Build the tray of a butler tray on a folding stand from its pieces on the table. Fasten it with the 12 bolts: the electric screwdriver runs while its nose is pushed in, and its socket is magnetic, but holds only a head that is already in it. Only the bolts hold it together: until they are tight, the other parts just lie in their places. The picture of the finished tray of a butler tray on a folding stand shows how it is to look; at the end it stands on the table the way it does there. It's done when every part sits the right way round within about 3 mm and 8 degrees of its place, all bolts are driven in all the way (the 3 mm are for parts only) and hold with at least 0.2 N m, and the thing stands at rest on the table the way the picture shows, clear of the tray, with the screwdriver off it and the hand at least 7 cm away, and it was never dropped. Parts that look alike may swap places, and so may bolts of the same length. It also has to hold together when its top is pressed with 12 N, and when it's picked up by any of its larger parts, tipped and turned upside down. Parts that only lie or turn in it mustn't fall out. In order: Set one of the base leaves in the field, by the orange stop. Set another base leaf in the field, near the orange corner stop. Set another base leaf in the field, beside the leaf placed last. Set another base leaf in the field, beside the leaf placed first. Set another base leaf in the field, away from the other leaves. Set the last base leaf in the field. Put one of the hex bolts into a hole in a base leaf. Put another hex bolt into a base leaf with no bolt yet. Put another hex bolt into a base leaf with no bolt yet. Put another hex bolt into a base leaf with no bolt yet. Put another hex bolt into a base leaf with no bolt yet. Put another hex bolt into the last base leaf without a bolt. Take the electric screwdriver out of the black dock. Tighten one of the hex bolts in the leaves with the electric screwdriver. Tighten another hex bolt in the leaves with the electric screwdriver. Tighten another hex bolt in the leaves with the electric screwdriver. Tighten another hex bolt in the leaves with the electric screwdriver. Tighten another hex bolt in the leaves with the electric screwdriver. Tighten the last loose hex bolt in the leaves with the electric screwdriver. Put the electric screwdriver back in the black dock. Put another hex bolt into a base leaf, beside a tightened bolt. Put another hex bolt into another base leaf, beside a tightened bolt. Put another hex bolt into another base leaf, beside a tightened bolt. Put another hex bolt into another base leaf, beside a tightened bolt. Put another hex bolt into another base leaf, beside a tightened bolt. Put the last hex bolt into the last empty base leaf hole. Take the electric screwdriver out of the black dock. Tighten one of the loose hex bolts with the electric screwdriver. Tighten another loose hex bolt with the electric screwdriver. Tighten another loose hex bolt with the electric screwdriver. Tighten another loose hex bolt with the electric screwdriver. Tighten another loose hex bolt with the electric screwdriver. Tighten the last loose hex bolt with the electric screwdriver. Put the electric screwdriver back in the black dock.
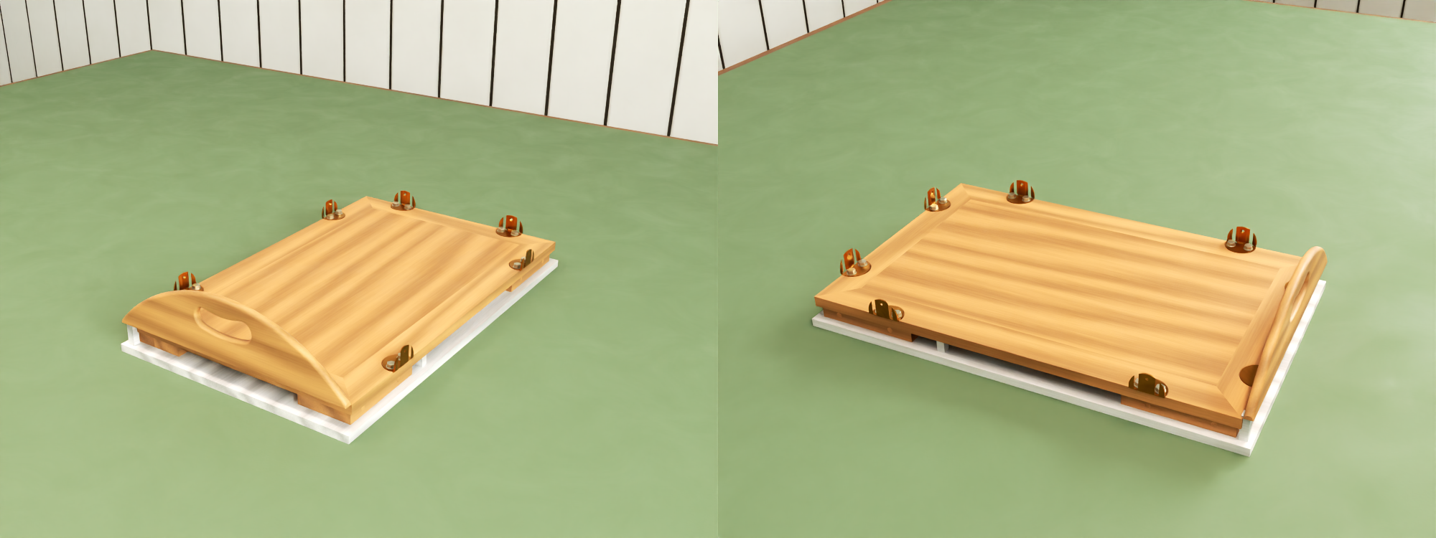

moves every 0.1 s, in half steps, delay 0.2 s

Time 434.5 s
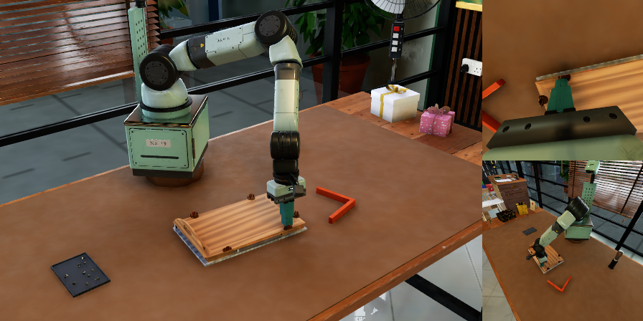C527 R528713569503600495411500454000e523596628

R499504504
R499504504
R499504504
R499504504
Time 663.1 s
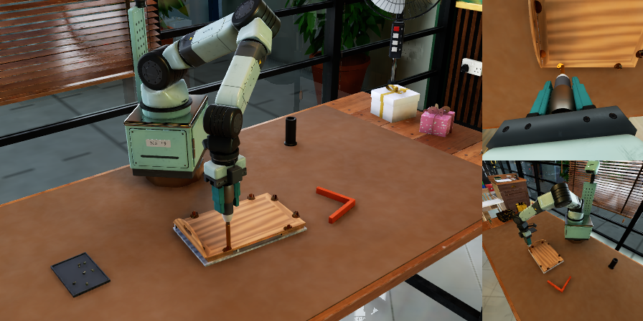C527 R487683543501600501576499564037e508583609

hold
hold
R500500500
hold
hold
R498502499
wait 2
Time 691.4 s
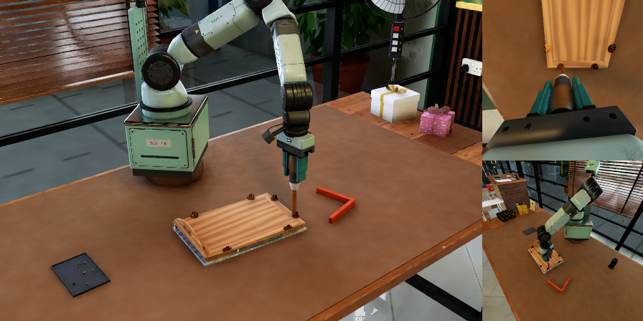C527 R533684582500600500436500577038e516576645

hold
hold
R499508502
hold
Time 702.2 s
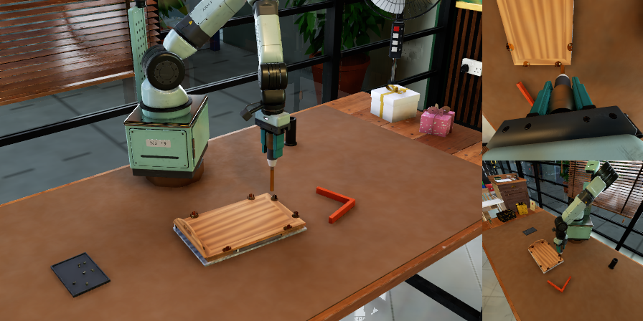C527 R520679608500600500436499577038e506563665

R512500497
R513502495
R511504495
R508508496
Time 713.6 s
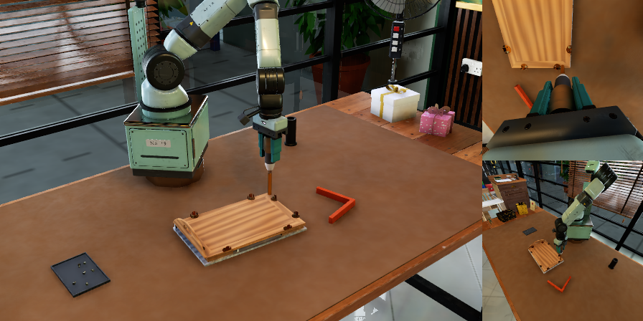C527 R518682608500600500436499577038e507564664

R503484500
R504484498
R507488497
R511492498
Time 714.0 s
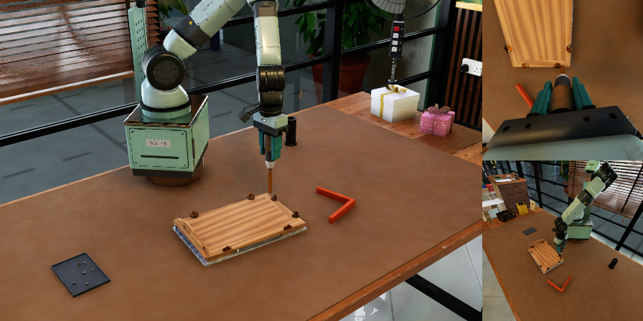C527 R518680608500600500436499577038e506563664

R512496497
R512496497
R512498497
R515500496
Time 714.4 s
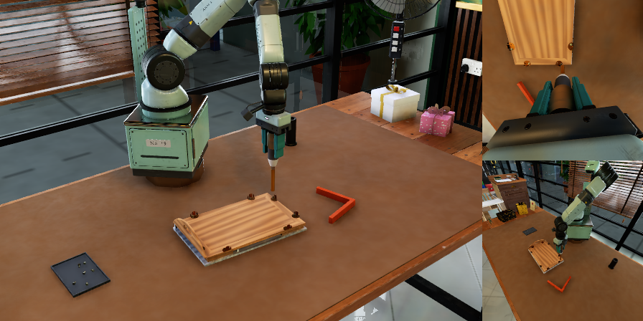C527 R520678608499600500436499577038e506564665

R515504496
R514506498
R510508500
R506510499
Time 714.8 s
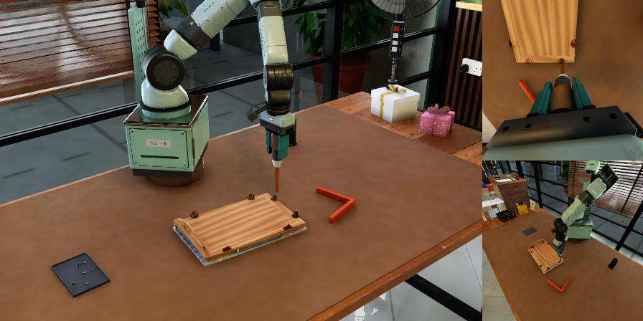C527 R523679607499600500436499577038e507565665

R501512498
R500512497
R498510499
R499510502
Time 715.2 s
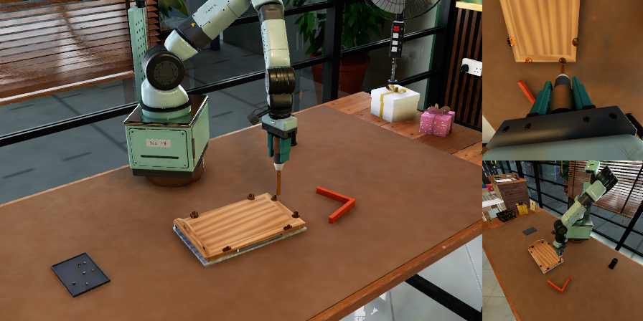C527 R524682607499600500436499576038e509567664

R498510503
R498506503
R498502503
R497500505
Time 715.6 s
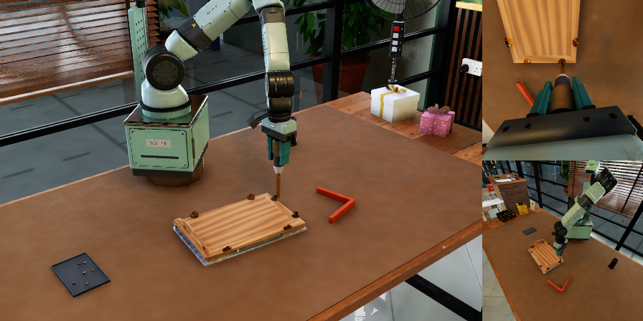C527 R524684607500600500436499577038e510568663

hold
R496498502
hold
hold
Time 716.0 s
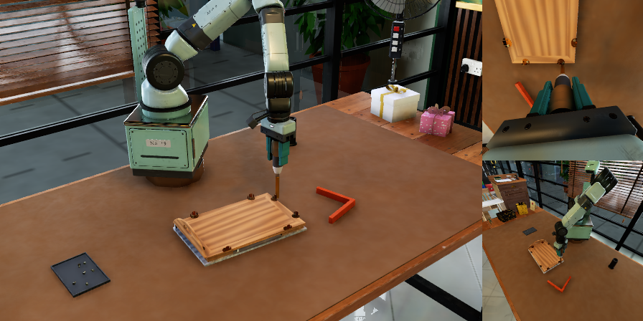C527 R523685608500600500436499577038e510568664

R500500500
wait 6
R497498500
R496498499
R497498498
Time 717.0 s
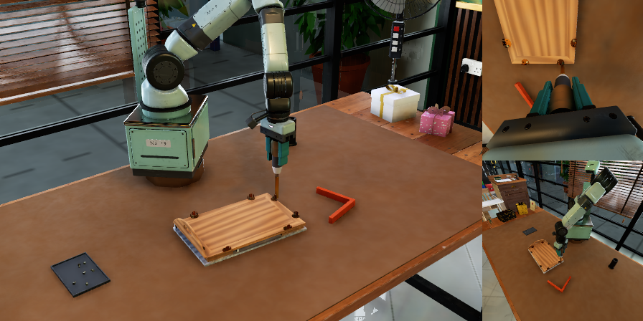C527 R523685608500600500436499577038e510568664

hold
R498498499
hold
hold
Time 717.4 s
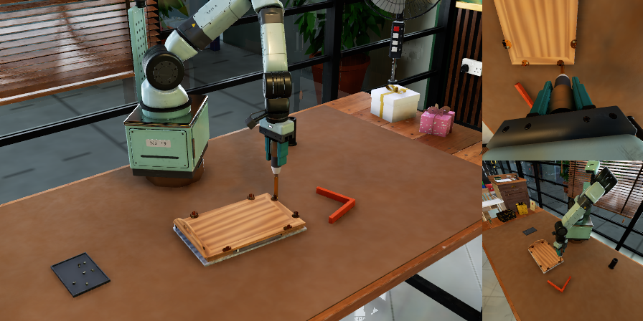C527 R522685607500600500436499577038e510568663

hold
hold
hold
hold
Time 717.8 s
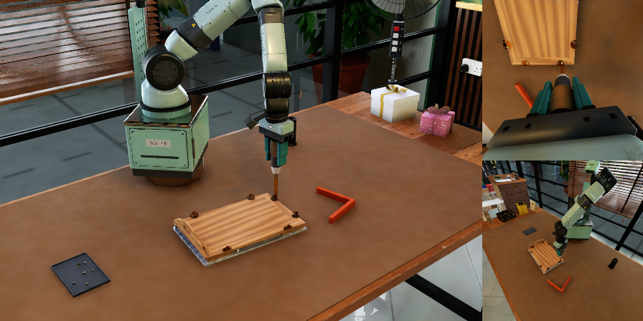C527 R522685607500600500436499577038e510568663

hold
hold
hold
hold
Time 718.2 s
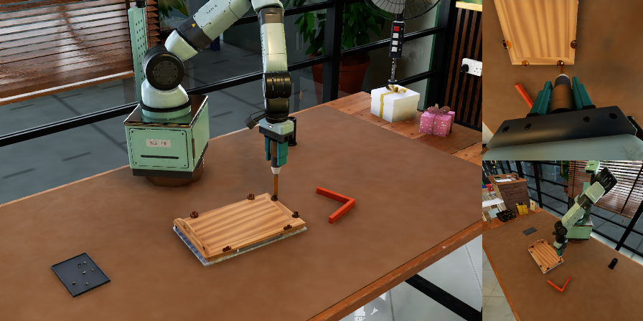C527 R522685607500600500436499577038e510568663

R502498501
R506496502
R506492502
R506488499
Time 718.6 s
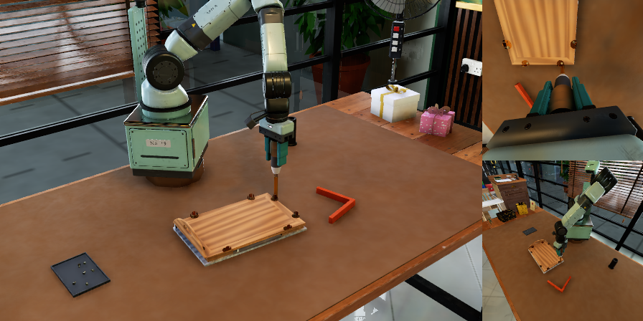C527 R522685607500600500436499577038e510568663

R504484498
R504484498
R501486498
R501486498
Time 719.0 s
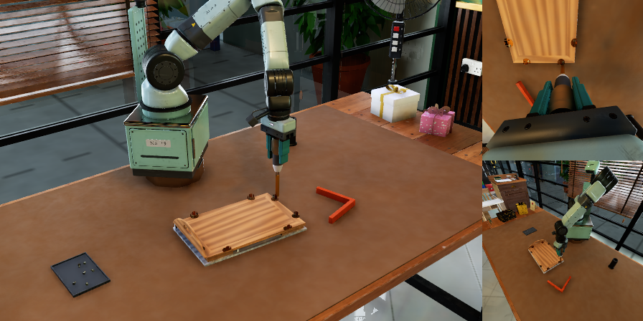C527 R523682607500600500436500577038e509567665

R498484499
R496486499
R490490500
R487494501
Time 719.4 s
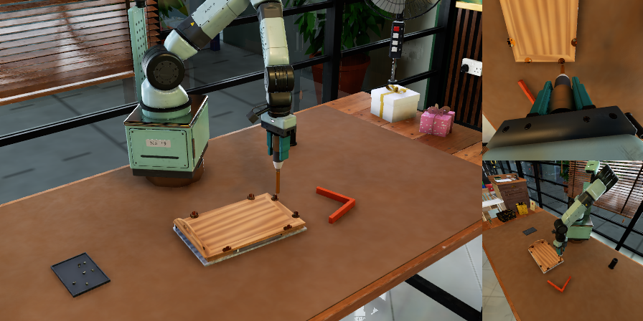C527 R523680607500600500436500577038e508565665

R486496502
R486498502
R486498502
R486500502
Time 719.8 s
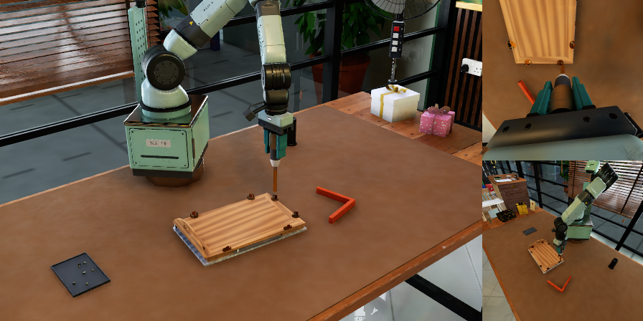C527 R521679607500600500436499577038e506564665

R488502503
R490506503
R493508503
R497508500
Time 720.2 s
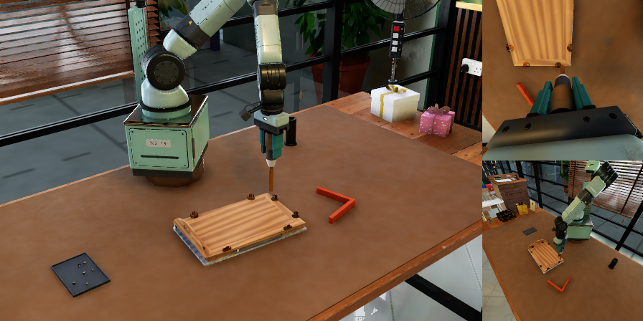C527 R518679608500600500436499577038e505563665

R500506500
R500504500
R500502500
R500502500
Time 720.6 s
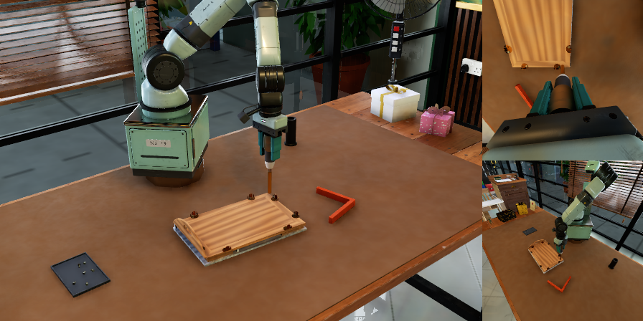C527 R518681608500600500436499577038e506563664

R500502500
hold
hold
hold
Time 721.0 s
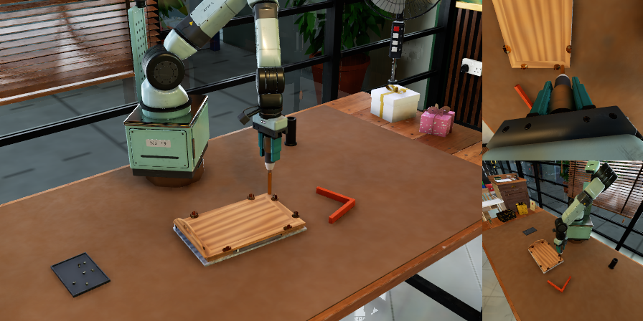C527 R518682608500600500436499577038e507564664

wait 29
R500496500
R500490500
R503486500
R506486499
R508490499
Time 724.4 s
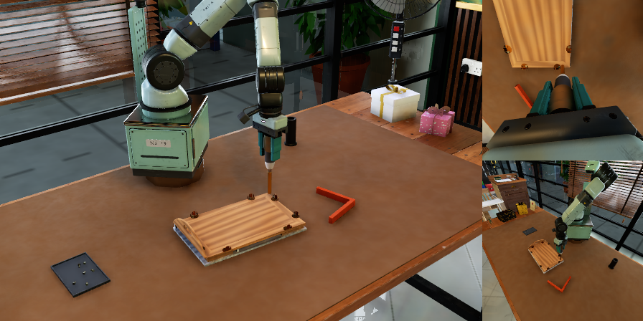C527 R518680608500600500436500577038e506563664

R511492498
R512494497
R514496498
R514498498
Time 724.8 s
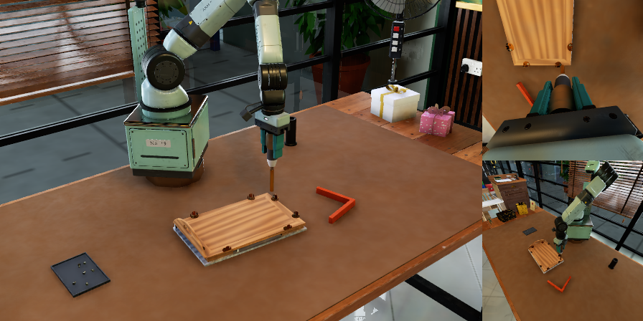C527 R520679608500600500436499577038e506563665

R514500498
R512500497
R512502497
R510506497
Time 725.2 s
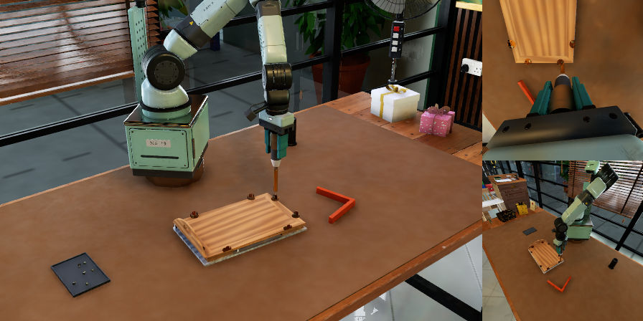C527 R522679607499600500436499576038e507564665

R508508496
R504510498
R503510500
R500512500
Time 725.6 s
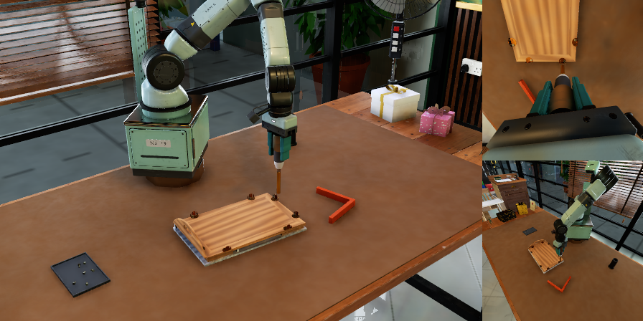C527 R524680607500600500436499577038e508566665

R501512498
R498510499
R500508497
R500506497
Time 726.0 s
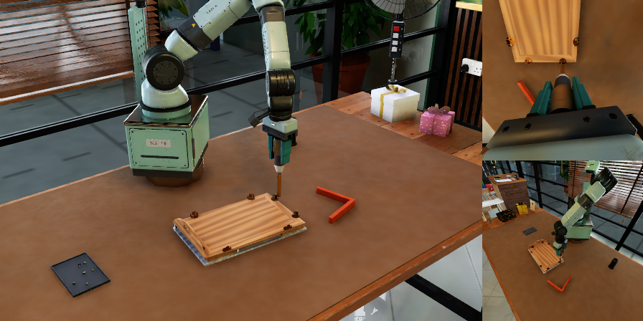C527 R524683607500600500436499577038e510568664

R501504498
R501502498
R500500497
hold
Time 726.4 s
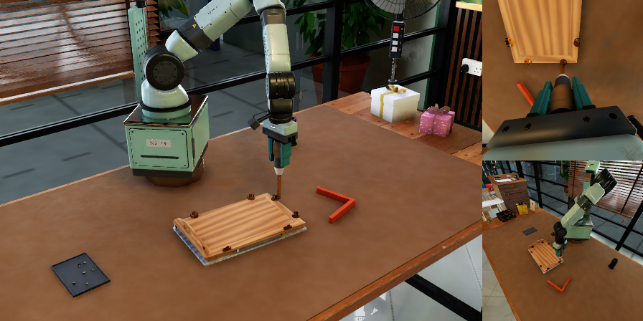C527 R524685606500600500436499577038e511569663

R500498497
hold
hold
hold
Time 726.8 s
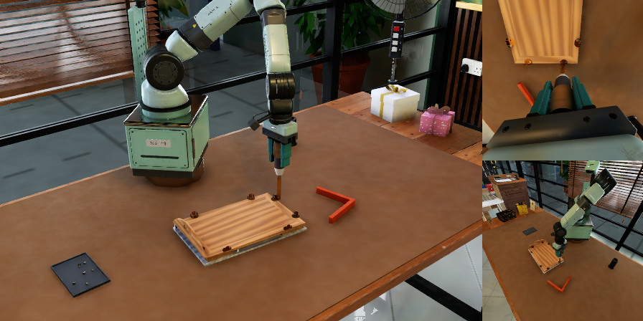C527 R524685605500600500436499577038e511569662

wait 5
R497498500
R496498499
R496496499
hold
R498498499
hold
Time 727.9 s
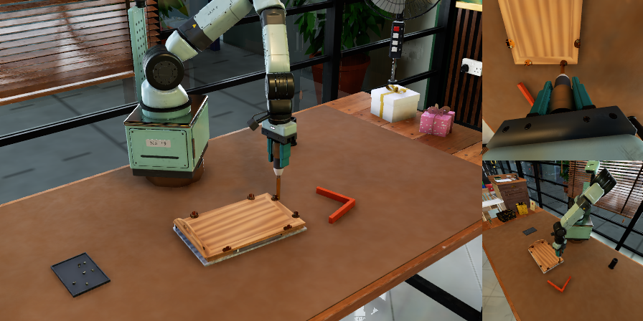C527 R524685605500600500436499577038e511569662

hold
hold
hold
hold
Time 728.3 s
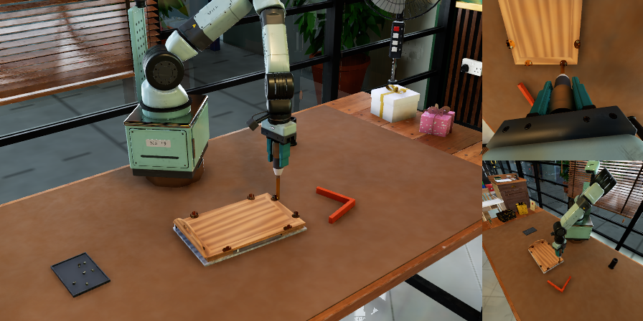C527 R523685605500600500436499577038e511569662

hold
hold
hold
hold
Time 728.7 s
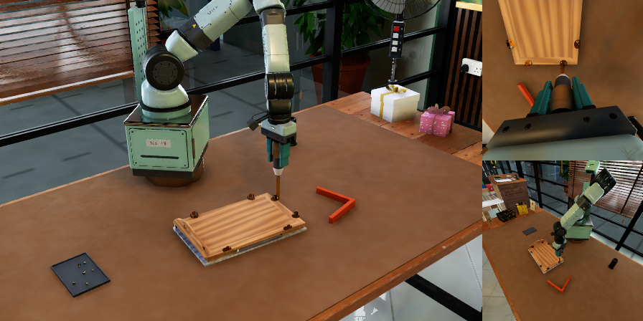C527 R523685605500600500436499577038e511569662

hold
hold
R500498497
hold
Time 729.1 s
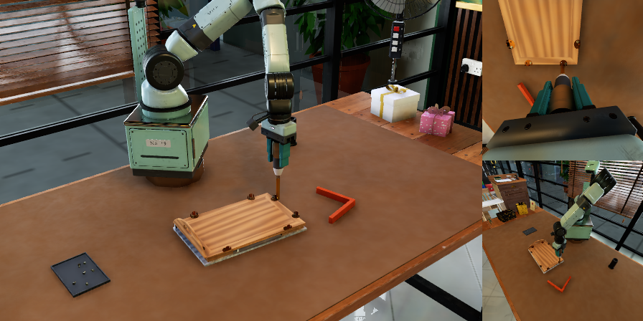C527 R523685605500600500436499577038e511569662

hold
hold
hold
hold
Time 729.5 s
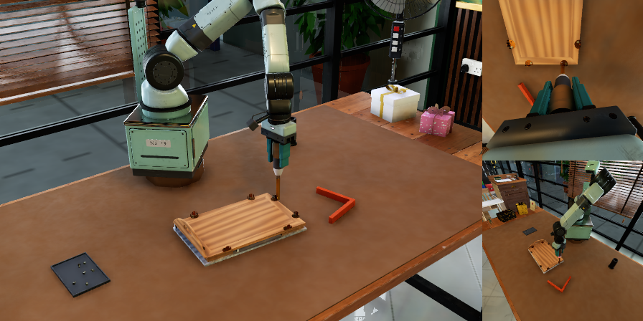C527 R523685605500600501436499577038e511568662

hold
hold
hold
hold
